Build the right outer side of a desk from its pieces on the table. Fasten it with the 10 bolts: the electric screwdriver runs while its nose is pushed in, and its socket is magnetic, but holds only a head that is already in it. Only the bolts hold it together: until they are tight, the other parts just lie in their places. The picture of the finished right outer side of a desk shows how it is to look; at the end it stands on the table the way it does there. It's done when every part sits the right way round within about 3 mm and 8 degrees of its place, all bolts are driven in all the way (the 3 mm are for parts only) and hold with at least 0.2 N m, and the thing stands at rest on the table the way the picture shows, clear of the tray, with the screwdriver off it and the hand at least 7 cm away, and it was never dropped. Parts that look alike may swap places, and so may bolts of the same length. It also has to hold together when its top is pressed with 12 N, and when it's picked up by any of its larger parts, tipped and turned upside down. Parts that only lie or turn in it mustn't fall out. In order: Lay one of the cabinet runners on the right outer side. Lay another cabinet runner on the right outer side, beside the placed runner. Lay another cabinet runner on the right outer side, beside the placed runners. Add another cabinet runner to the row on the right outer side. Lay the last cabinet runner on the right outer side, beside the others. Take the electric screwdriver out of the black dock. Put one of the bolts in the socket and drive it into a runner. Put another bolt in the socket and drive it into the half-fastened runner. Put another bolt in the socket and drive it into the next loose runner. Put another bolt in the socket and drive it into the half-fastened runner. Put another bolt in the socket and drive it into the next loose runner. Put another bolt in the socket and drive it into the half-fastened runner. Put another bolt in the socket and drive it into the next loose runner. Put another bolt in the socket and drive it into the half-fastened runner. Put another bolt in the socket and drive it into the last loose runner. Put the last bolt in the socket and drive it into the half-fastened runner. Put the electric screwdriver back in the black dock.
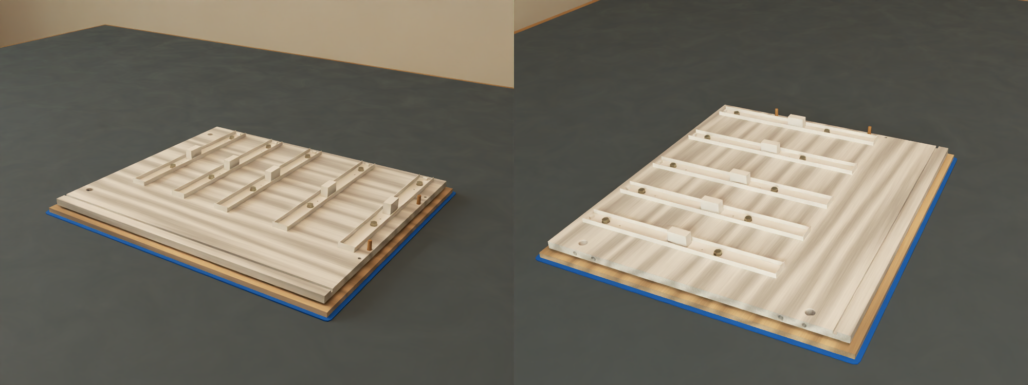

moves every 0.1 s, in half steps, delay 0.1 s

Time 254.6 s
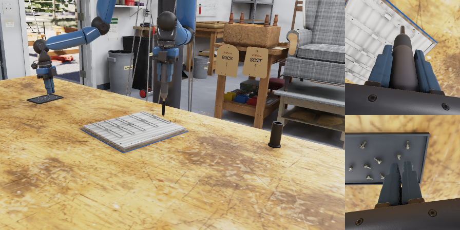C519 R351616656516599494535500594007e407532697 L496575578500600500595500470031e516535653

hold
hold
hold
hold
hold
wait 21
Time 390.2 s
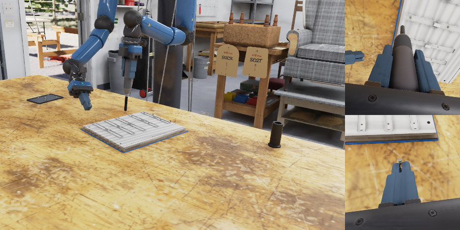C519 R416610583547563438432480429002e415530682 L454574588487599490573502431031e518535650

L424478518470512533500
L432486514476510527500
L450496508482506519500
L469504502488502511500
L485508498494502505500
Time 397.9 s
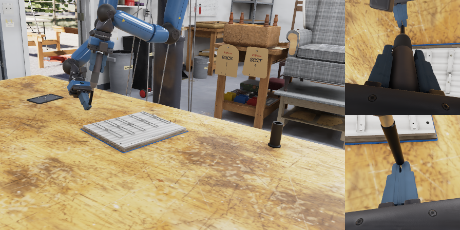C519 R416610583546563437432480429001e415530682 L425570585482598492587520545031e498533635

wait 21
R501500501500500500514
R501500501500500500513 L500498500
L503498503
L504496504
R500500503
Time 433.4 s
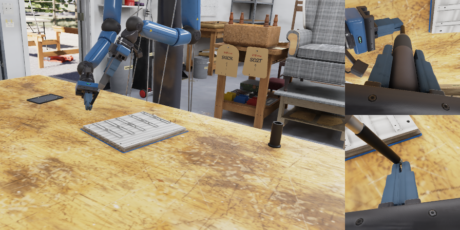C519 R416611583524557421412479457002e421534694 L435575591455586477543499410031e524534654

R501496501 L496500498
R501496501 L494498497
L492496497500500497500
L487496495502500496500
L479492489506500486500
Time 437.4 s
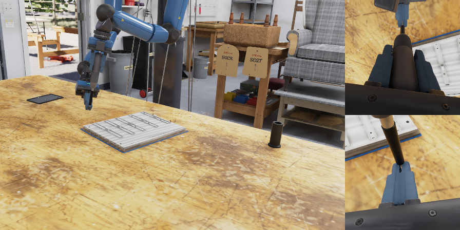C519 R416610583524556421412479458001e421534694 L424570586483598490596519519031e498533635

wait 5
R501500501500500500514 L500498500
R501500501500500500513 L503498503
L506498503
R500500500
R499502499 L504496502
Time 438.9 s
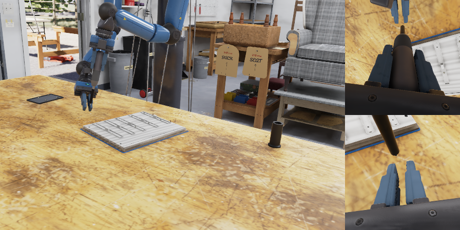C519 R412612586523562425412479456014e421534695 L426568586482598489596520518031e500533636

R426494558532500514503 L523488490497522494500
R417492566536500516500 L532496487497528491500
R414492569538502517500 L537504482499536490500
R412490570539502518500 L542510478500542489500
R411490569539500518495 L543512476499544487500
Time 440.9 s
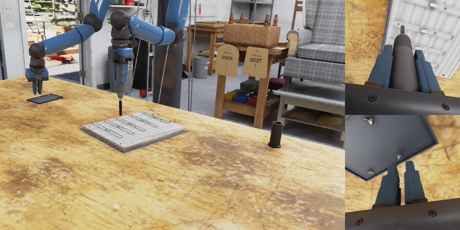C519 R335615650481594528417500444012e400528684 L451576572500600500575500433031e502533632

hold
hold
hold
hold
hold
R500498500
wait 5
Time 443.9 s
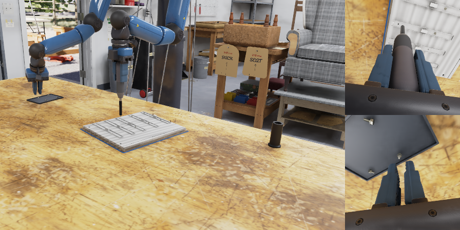C519 R335615650481594528418500443012e400528684 L452576572500600500575500433031e502533632

hold
hold
hold
hold
hold
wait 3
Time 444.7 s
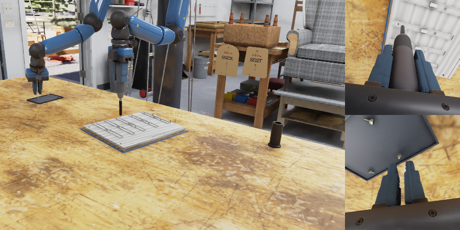C519 R335615650481594528418500443012e400528684 L452576572500600500575500433031e502533632

hold
hold
hold
hold
hold
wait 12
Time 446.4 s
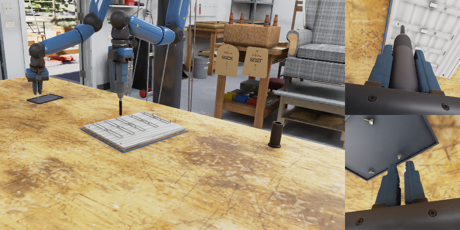C519 R335615650481594528418500443012e400528684 L452576572500600500575500433031e502533632

hold
hold
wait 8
R500500500500498500500 L499498501
R500502500500494500500 L497500503
R499506501500488500500 L494502505
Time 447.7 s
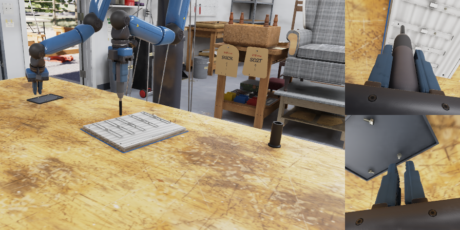C519 R335615650480594528418500442012e400528684 L451576572500600500575500433031e502533632

R499508501497480500500 L494504508
R499510501497478500500 L493506510
R499510501500478500500 L493508510
R499510501501480501500 L495510507
R500512500500486500500 L499508501
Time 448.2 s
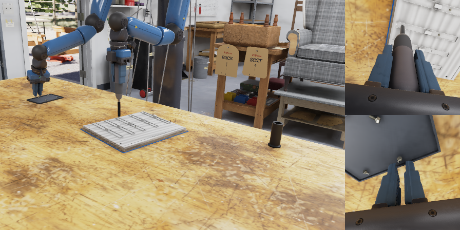C519 R335618650475594523430500428012e402529686 L449579574500600500575500433031e502533633

R500508500500492500500 L500506500
R500504500
L501502501
hold
R500500500
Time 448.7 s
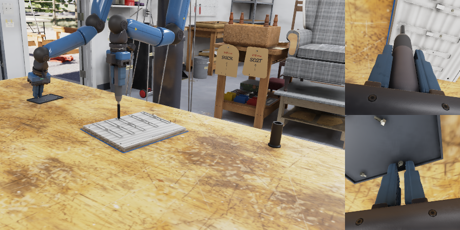C519 R335620650474594522434500425012e402529686 L449581574500600500575500433031e502533633

R500500500500500500494
hold
hold
hold
hold
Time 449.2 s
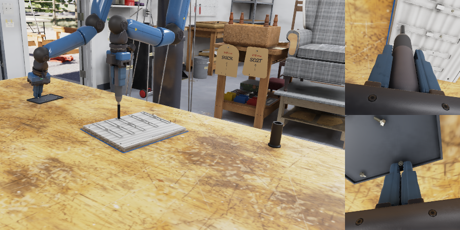C519 R335620650474594522434500425006e402529686 L449581574500600500575500433031e502533633

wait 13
L500498500
R503500500 L499498499
R506498497 L500498500
R507498496 L503498500
R507498496
R510500496 L503498503
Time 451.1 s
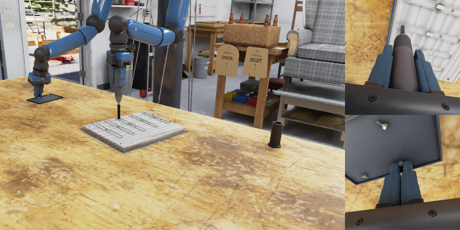C519 R336619649474594522434500425006e403529686 L449581574500600500575500433031e502533633

R510500496 L501498504
R507500496 L498498504
R506500497 L497498503
L497498500
L497498497
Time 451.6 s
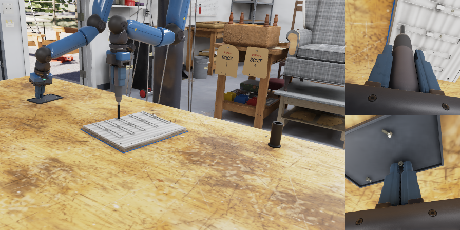C519 R338620648474594522434500425006e404530686 L449581575500600500575499433031e502533633

L499498496
L503498497
L504500499
L503502500
L500504503
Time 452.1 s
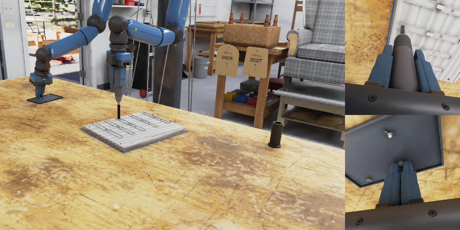C519 R338620648474594522434500425006e404530686 L449581574500600501575501433031e502533633

L500506503
L500508503
L500510500
L500510500
hold
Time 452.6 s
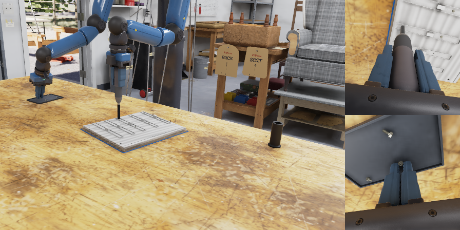C519 R338620648474594522434500425006e404530686 L449582574500600500575500433031e502533633

L501508501
L501510501
hold
L500510500
hold
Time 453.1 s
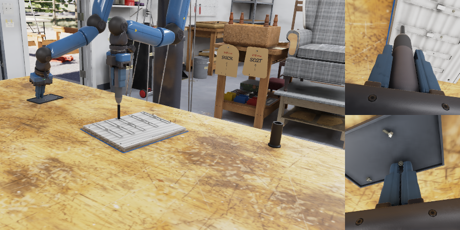C519 R338620648474594522434500425006e404530686 L449582574500600500575500433031e502533633

R500500497 L500512500
hold
L501512501
hold
hold
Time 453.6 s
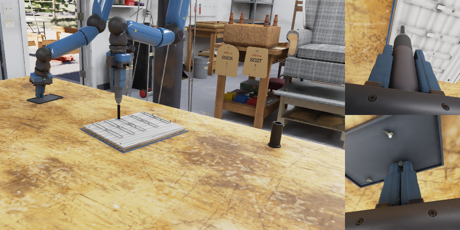C519 R338620648474594522434500425006e404529686 L449582574500600500575500433031e502533633

L500512500
hold
L501514501
hold
hold
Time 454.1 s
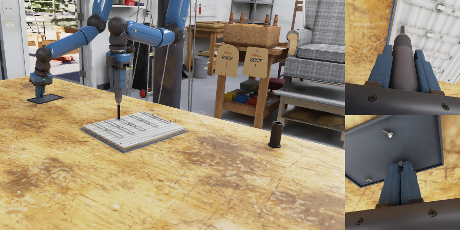C519 R338620648474594522434500425006e404529686 L449582574500600500575500433031e502533633

hold
hold
hold
hold
hold
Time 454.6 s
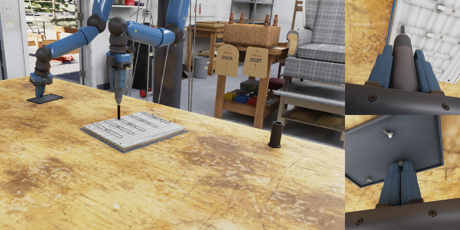C519 R338620648474594522434500425006e404530686 L449583574500600500575500433031e502533633

hold
hold
R500500500500500500506
hold
hold
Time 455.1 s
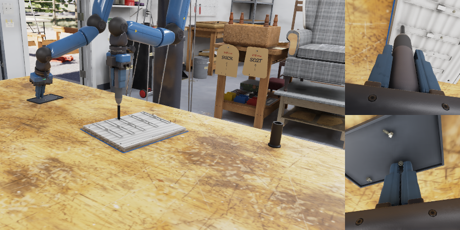C519 R338620648474594522434500425006e404530686 L449583574500600500575500434031e502533633

hold
hold
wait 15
R500498497
R500496497500502500500 L500508500
R500494500499506499497 L500504500
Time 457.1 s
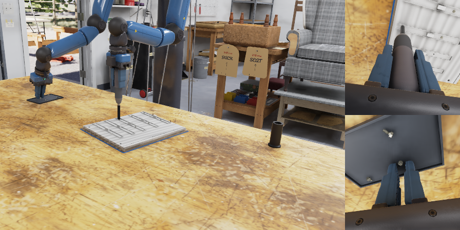C519 R338619648474594522434499425012e404530686 L449583574500600500575500433031e502533633

R500490503496514498506 L500500500
R501488504496524498500 L501492501
R503490506494538497500 L501484501
R501492507495546494500 L501476501
R503494509495548494500 L500472500
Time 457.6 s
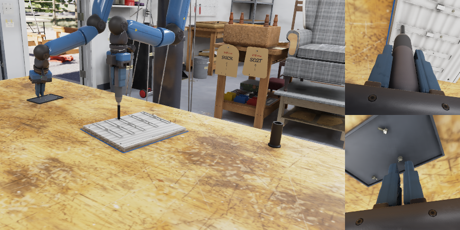C519 R338617649481595523418498443008e402529686 L449580574500600500575500433031e502533633

R504496507496540496500 L499476501
R503496506497528497500 L499480501
R501498504499516499500 L500486500
hold
R500500500500502500500
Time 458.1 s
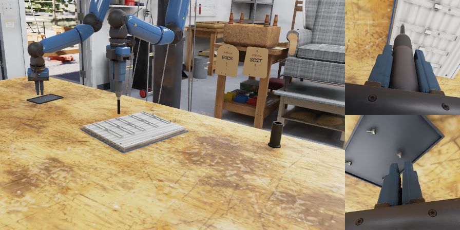C519 R339616651491597524405499468008e399528685 L449575574500600500575500433031e502533633

hold
hold
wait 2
R501498501
hold
hold
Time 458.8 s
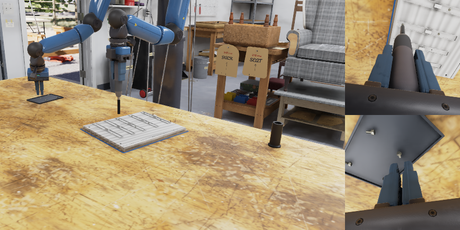C519 R339616651491597525405499468008e399528685 L449575574500600500575500433031e502533633

hold
hold
hold
hold
R500500500
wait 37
R500500500499494499500
R500500500499486499500
R499500499499476499500
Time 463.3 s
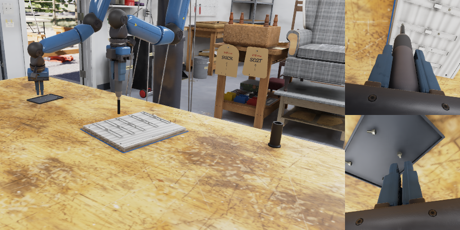C519 R339616650491597524407500464008e400528685 L449576574500600500575500433031e502533633

R497498497497466497500 L501496501
R496498498496454498500
R494500497496446498500
R494500497497444500500
R493500495499442501500
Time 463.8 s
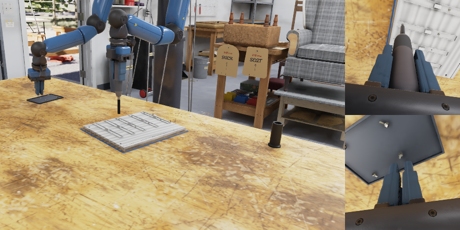C519 R337616649483597515432500427008e404530689 L449575574500600500575500433031e502533633

R494500497501442501500
R494500497500444503500
R496500498500450503500
R496498498501458504500
R499498499501470504500
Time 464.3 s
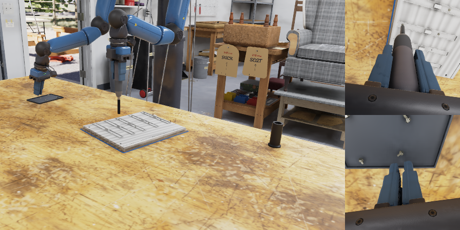C519 R336616648476597506475499403008e408532693 L449575574500600500575500433031e502533633

R499500499501480501500
R499500499501490501500
hold
hold
hold
hold
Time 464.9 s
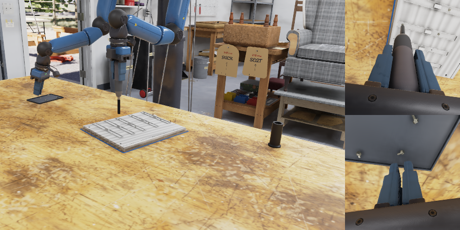C519 R336616648474596504484500401008e409532694 L449575574500600500575500433031e502533633

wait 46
R501498501500502500500
R501500501499508499500
R501500501499518499500
R503500503499528496500
R503498503499540496500
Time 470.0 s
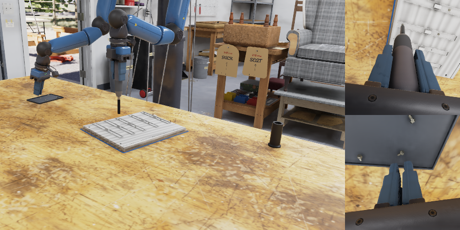C519 R336616649476597506471499404008e408532693 L449575574500600500575500433031e502533633

R504500504497550497500
R507500505500556497500
R504498504500558497500
R504498504500558500500
R505500506503558500500
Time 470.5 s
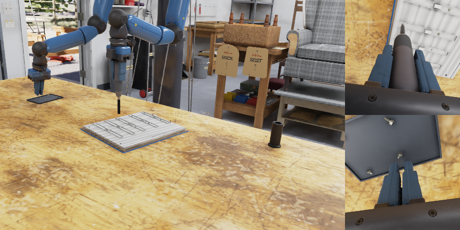C519 R337616650484597516427500432008e403530688 L449575574500600500575500433031e502533633

R505500506504556502500
R504498504503548503500
R506498503503538503500
R504498502501526501500
R501500501501514501500
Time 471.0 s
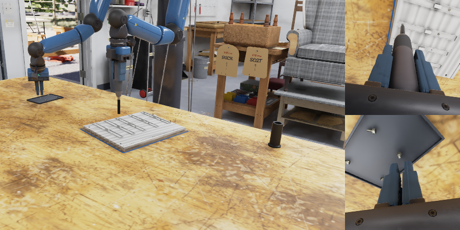C519 R338616650491597524406500467008e399528685 L449575574500600500575500433031e502533633

R501500501
hold
hold
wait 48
R500502500
R501504501
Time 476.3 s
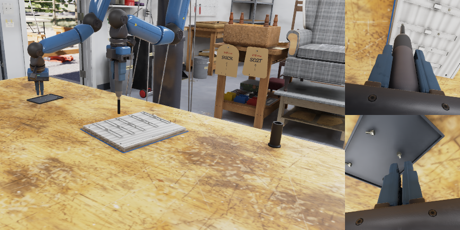C519 R339616651491597525405499469008e399528684 L449575574500600500575500433031e502533633

R501508501500500497500
R501512501
R501514501
R501514501
R501510501
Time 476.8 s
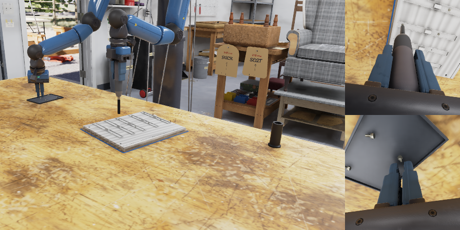C519 R339620651492597525405501469008e397527683 L449575574500600500575500433031e502533633

R501506501
hold
R500502500
hold
R500502500500500500503
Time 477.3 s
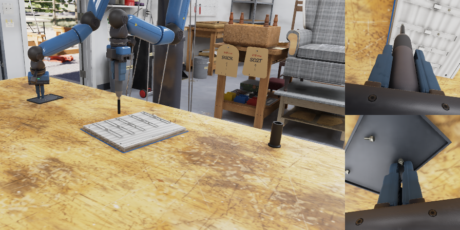C519 R339620651492597525405500469008e397527683 L449575575500600500575500433031e502533633

R500502500500500500503
R500502500500500500503
R499502501500500500496
hold
hold
R501502501499500499495
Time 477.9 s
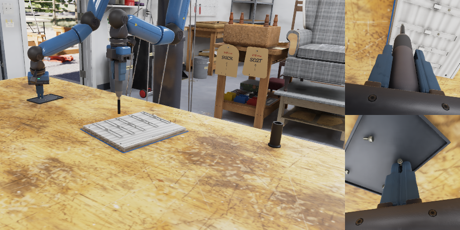C519 R339620651492597525405500469003e397527683 L449575574500600500575500433031e502533633

hold
hold
hold
hold
hold
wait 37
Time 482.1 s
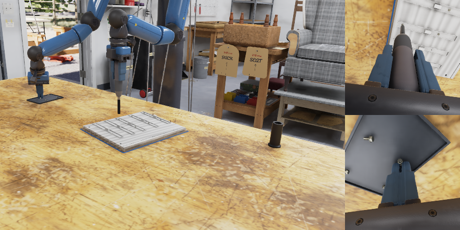C519 R339621651493597524405500469002e397527683 L449575574500600500575500433031e502533633

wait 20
L499498501
R501498501 L496496504499504501500
R503492500 L490494510496508504500
R507482493497496497500 L481492518495512507500
R517478487492494494500 L473490527494518508500
R534480472482492487500 L465488535488524511500
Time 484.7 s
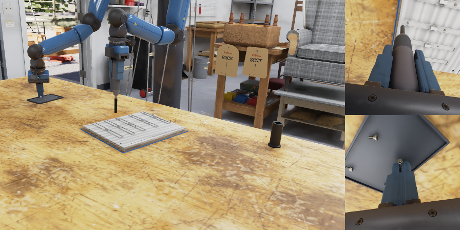C519 R341617649494598521406502467002e400528685 L445574578495600497568501426031e503533635

R551484455475488479500 L456486541485530514500
R565488440467482476500 L450486546484534512500
R575494431460478472500 L447484549483536513500
R579496427456478470500 L446484550480536513500
R581496425453478473500 L446484550478534512500
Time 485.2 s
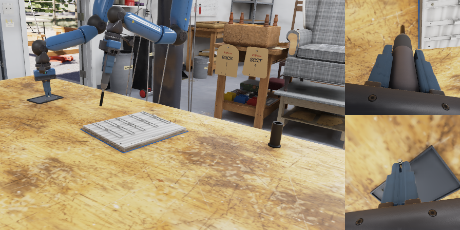C519 R359615632516598490414509449002e405531689 L432571591480597484541493409031e508534643

R581494425450480475500 L447484552478534512500
R579492427450480475500 L450484549477534510500
R579490427450480478500 L453488541478530509500
R581488425448482480500 L456494535481526506500
R578490428448484482500 L464500526486520505500
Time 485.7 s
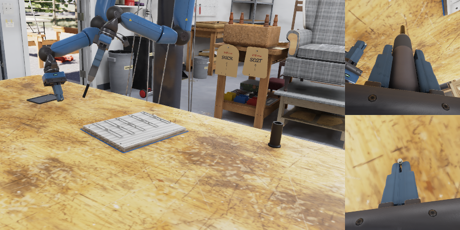C519 R381613611541578453427497432002e408531690 L418568603465590472514476404031e511535646

R571490432454486486500 L471502516488514505500
R559492446462492489500 L480504508491508503500
R544492459471494492500 L489506502496504501500
R528494474483496497500 L496504501
R516496488493498498500 L499502499
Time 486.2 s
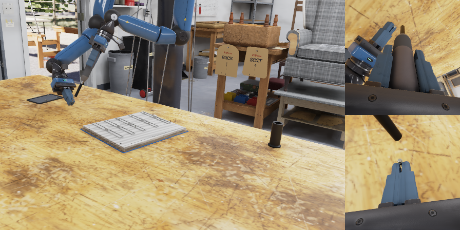C519 R395611597551557436432481429002e406530685 L413570605461587470508470405031e511535646

R507498496
hold
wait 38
L500498503
L500502508
L499506514
